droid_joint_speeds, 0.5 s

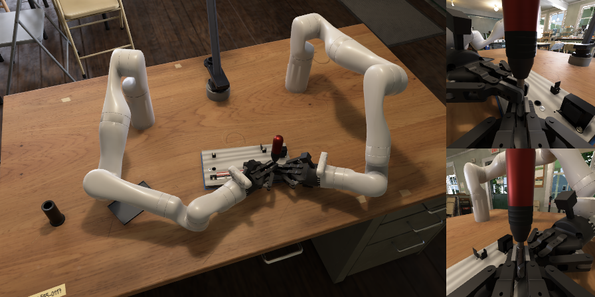R joints -25 115 -90 78 27 58 92, 471 34 70, -38 92 -8, 92 38 0, 9. L joints -5 80 -17 63 -40 92 143, 475 64 47, -61 -76 -23, -78 62 0, 10. Camera 1155 -357 1109, -60 20 -77, 31 95 0

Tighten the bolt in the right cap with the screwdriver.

[-0.23, -0.01, 0.21, 0.43, -0.02, -0.59, -0.02, 1.00, 0.17, 0.17, 0.00, -0.51, 0.14, 0.41, -0.14, 1.00]
